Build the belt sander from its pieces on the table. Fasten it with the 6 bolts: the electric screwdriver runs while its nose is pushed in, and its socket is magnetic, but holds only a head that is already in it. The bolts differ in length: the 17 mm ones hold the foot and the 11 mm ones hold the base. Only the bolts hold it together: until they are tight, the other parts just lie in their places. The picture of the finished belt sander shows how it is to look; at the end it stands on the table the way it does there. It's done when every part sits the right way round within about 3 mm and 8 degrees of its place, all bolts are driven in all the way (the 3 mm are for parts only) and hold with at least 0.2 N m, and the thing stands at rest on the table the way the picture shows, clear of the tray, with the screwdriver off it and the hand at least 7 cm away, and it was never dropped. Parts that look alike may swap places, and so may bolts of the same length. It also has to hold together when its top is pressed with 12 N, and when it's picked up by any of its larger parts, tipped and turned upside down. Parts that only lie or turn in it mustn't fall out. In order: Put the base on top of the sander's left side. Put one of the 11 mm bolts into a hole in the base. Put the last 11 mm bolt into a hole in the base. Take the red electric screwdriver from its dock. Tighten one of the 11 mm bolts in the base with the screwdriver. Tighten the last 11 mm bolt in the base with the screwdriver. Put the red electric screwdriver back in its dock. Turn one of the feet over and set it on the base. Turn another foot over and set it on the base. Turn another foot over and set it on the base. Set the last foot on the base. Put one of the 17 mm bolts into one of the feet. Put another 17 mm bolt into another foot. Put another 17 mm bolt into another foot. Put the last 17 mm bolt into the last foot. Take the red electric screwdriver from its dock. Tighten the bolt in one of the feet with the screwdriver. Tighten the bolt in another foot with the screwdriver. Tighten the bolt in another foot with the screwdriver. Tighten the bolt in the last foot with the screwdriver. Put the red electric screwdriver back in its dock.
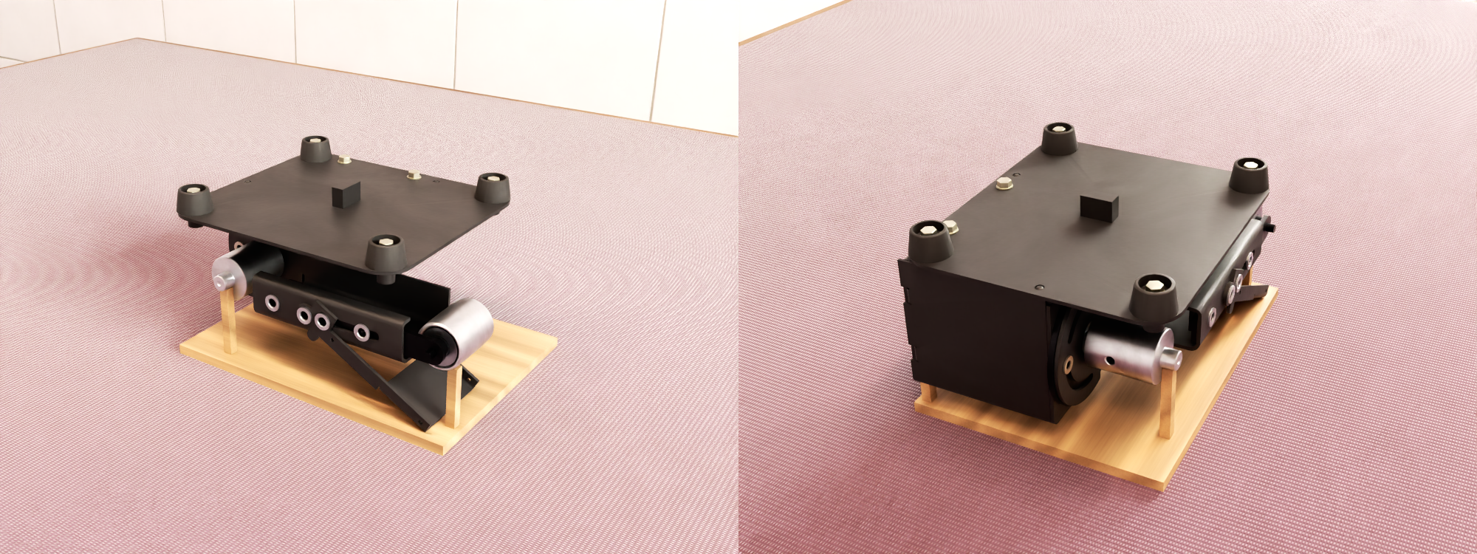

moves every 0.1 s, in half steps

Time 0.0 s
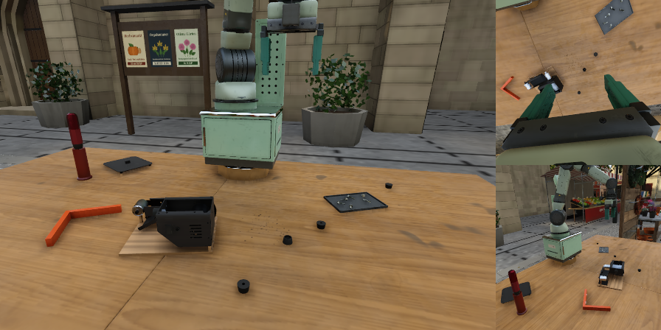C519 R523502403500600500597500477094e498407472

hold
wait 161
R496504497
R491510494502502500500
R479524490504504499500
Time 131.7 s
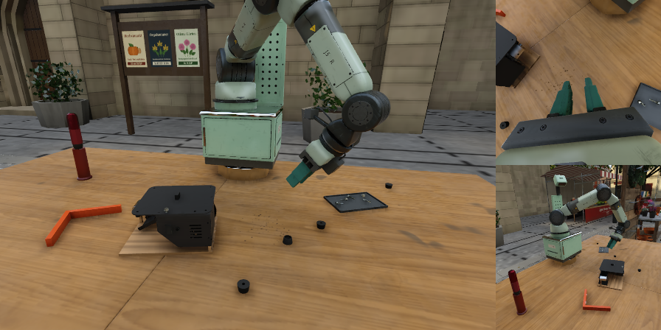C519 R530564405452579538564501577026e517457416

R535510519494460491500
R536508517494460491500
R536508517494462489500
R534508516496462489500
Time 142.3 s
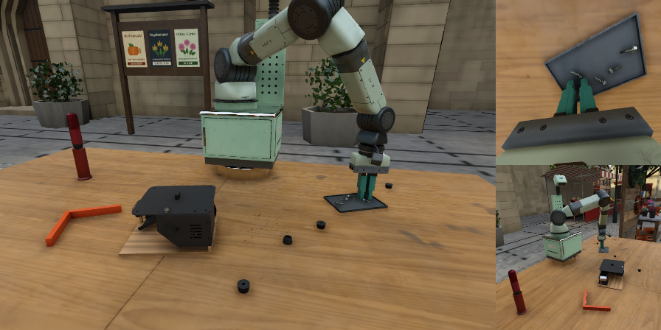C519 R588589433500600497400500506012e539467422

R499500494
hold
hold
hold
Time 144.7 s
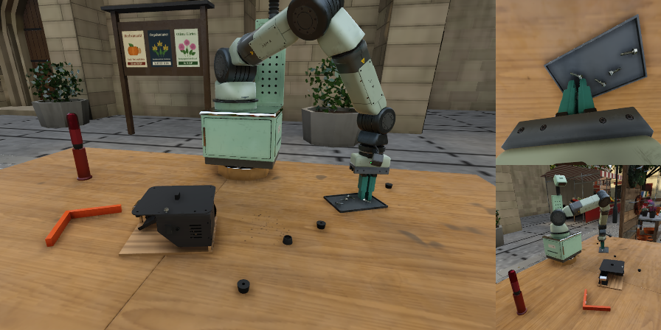C519 R588590432500600497400500506009e538467422

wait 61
R500498500
R502494500
R496488497500502500500
R481478490494506501500
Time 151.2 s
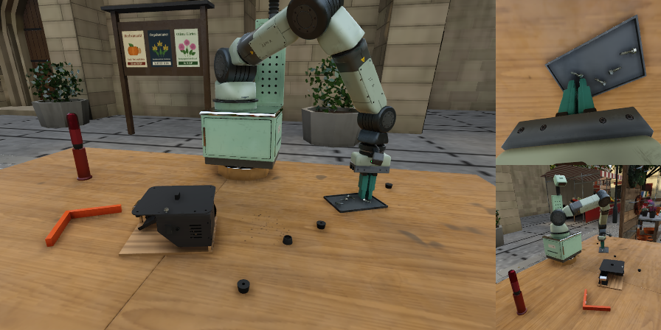C519 R588588432500600497400500507008e538466422

R461470481487510502500
R439468466481516503500
R420472457477522506500
R415474456472526507500
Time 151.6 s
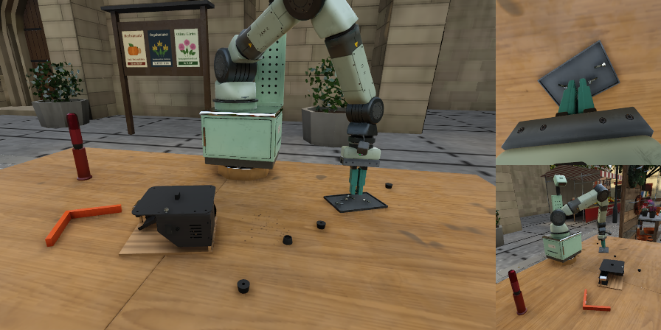C519 R576582426497599485402499518008e536455426

R415474456470526509500
R417476454472526511500e495470517
R415476454471526513500
R415478456473526513500
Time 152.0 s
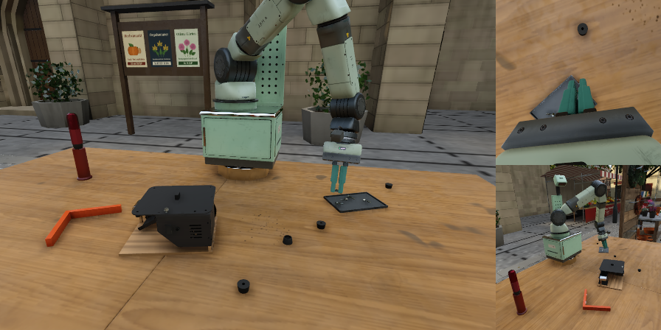C519 R561578418487594469406498534008e535448430

R411476455473526513500
R413476456475526516500
R415476456474524518500
R415476456474524520500
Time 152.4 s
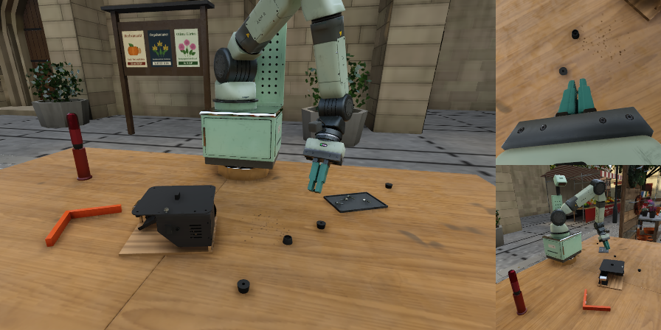C519 R541573407469583454415497552008e534446431

R417478456476524518500
R417476456476526520500
R415474456478526520500
R414476458480526523500
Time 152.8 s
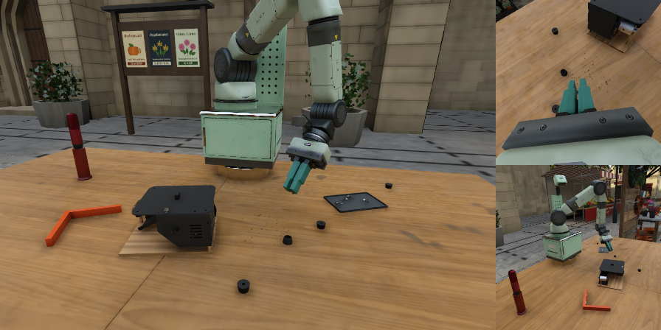C519 R526568399453572449424497565008e533447430

R407478454480526523500
R411478453482524523500
R407474450481524525500
R409474451483524525500
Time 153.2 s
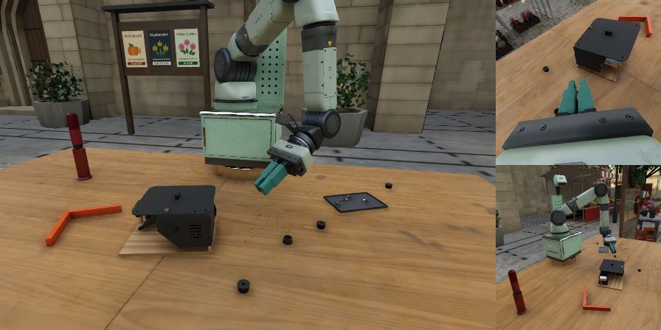C519 R507563390433555450438496578008e532452426

R411474453485524526500
R413476454485522524500
R411478453487522524500e473536469
R409482451489522524500
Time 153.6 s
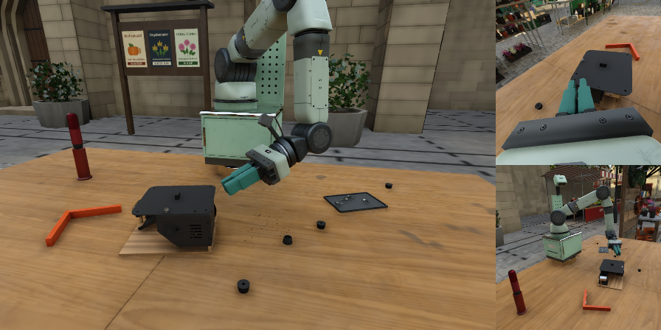C519 R489558380417537458453495588008e528458420

R417488454492520523500
R435502464492514519500
R461514479496508511500
R483516491497504506500
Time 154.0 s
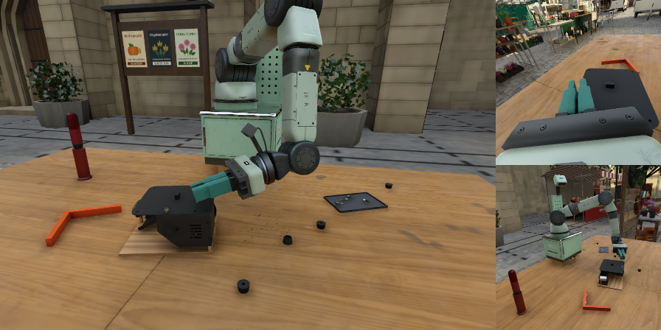C519 R473558371408521468466494594008e524467414

R496512497
hold
hold
hold
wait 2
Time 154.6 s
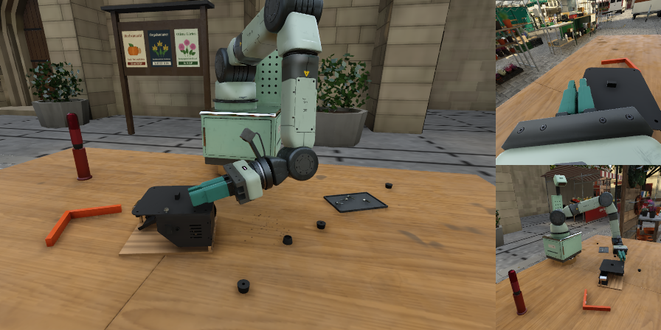C519 R473559371408521468466495594008e524469414

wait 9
R500502500
R500504498
R500506498
R498506498
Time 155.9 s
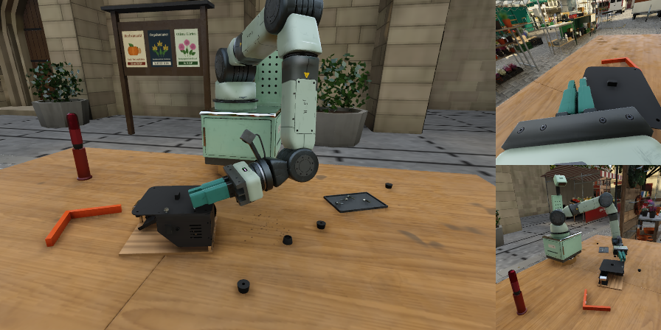C519 R473560370408521468466495594008e524470414

R498506498
R500506498
R502506500
R502506500
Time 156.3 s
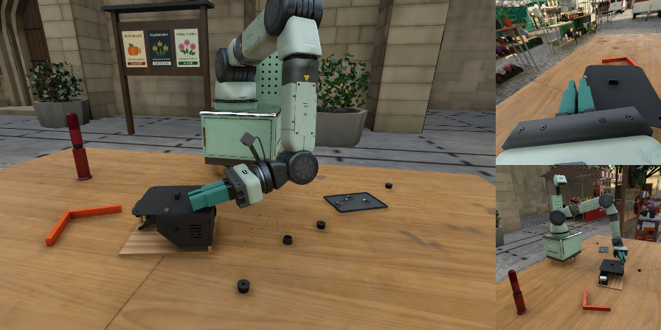C519 R473561370408521468466495594008e524471413

R500506500
R498506502
R498506500
R500506500
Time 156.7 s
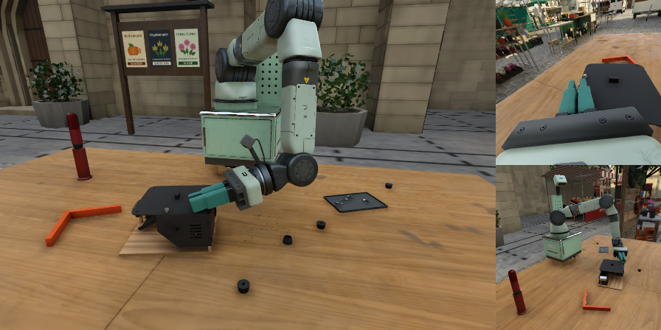C519 R472562370408521468466495594008e524472413

R500506500
R500504500
R500500500
hold
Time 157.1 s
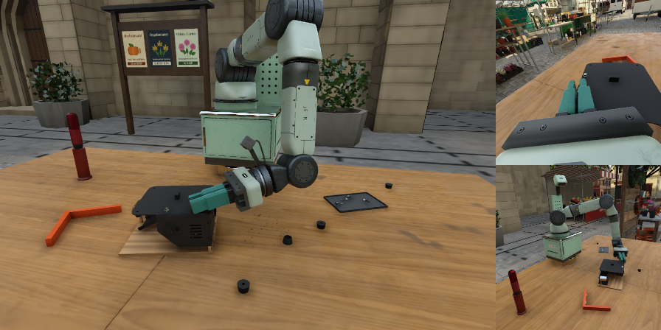C519 R473563370408521468466495594008e525473413

hold
hold
hold
hold
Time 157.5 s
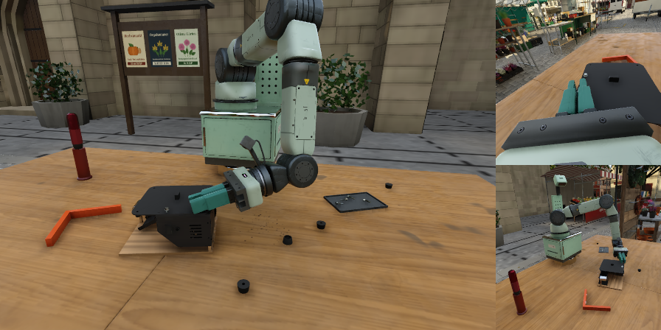C519 R473563370408521468466495594008e524473413

hold
hold
R500500500500500500514
R500500500500500500510
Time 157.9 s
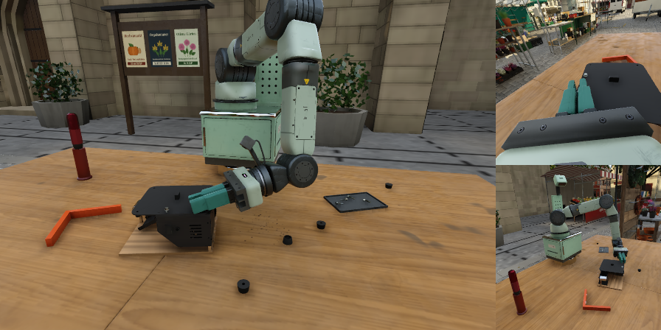C519 R473563370408521468466495594008e524473413

hold
hold
hold
hold
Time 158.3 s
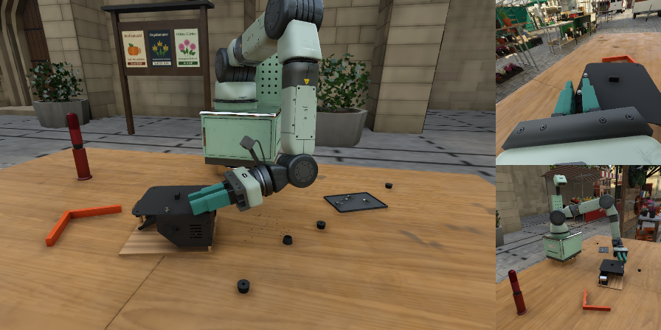C519 R473563370408521468466495594018e524473413

R500492500500500500514
R502478502
R504466503
R509464504
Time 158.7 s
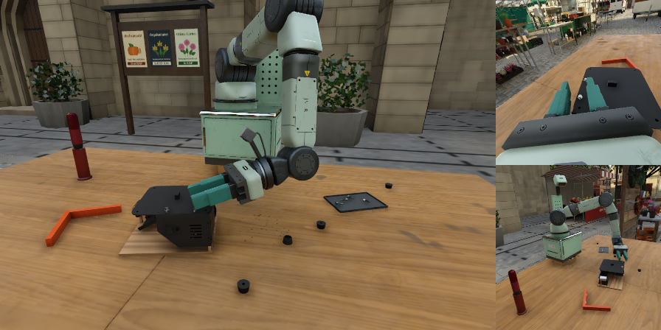C519 R473558370408521468466495594032e524469414

R512470502
R508484501
hold
hold
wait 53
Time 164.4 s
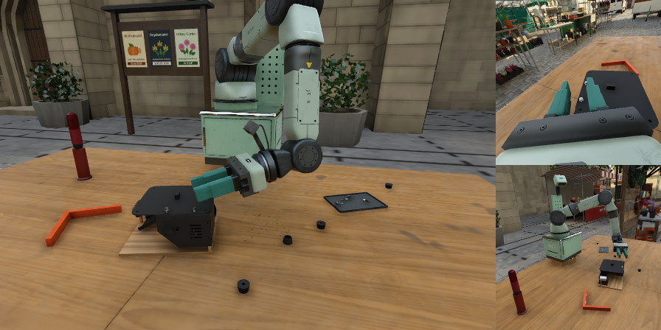C519 R474555371408521468466495594032e525466415

R500500500500500500528
R495498503
R488496510503504496500
R473490524504508491500
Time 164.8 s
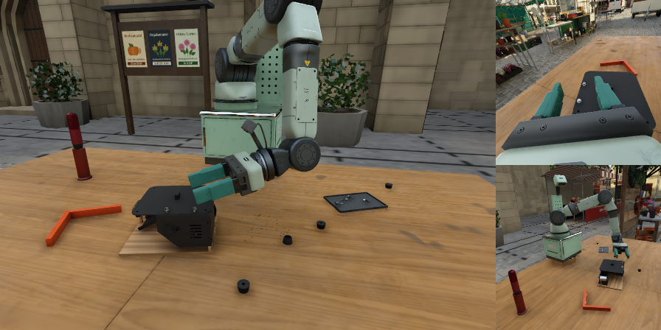C519 R473555372407522469467494594060e524465415

R456484539504512487500
R439478556503514482500
R429474564504518476500
R422470569505520474500
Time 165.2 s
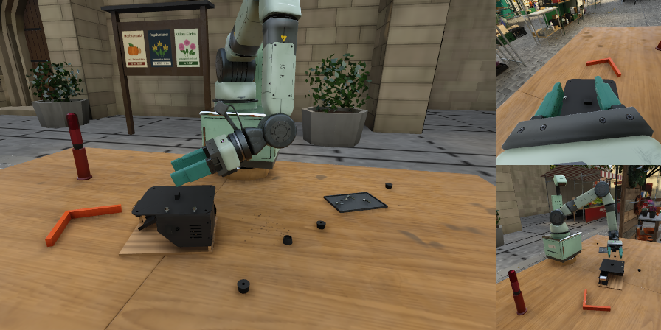C519 R460550383409536480477496597060e515453417

R425470568505520474500
R422470569505520474500
R418470570503520474500
R416470572503522474500
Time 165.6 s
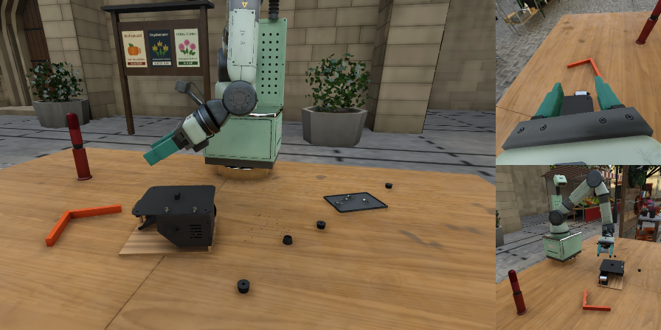C519 R444544398415553494490496599060e500437424

R418472572501522474500
R422474569501520474500
R425474566499520471500
R423474567497522471500
